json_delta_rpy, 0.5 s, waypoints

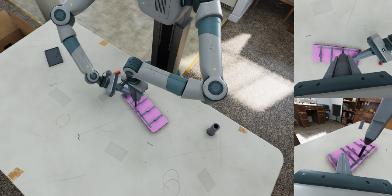R 462 111 32, -44 75 -49, 86 50 1, 0. L 512 173 137, -1 0 -100, 0 -100 0, 37. Base. Camera 890 502 1056, -39 -26 -88, -60 80 3

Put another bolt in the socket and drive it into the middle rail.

{"right": {"position": {"x": -0.9, "y": -0.8, "z": -3.9}, "rotation": {"roll": -0.5, "pitch": 0.0, "yaw": 0.0}}, "left": {"position": {"x": 0.1, "y": 0.3, "z": -3.3}, "rotation": {"roll": -0.1, "pitch": 0.1, "yaw": 0.0}, "grip": 0.00}, "base": {"forward": 0.0, "left": 0.1, "turn_left": 0.0}}
